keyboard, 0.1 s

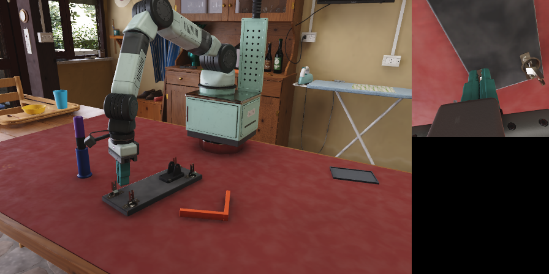R -237 424 811, -4 100 -2, 61 0 -79, 6. Camera 1240, 1 33 94, 100 -2 0

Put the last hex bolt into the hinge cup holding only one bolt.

> f1 x6
